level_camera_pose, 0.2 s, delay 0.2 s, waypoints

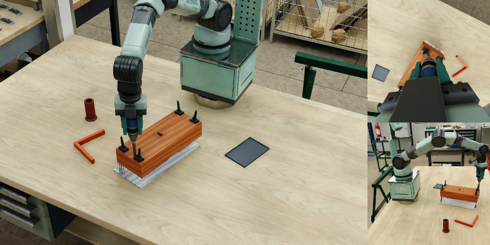R -161 996 1271, 0 100 0, -100 0 -3, 37. Camera 1239, 0 61 80, 100 0 0
R460749568500600500400500497037

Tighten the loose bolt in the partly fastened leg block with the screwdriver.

R460750568499600499400499497027
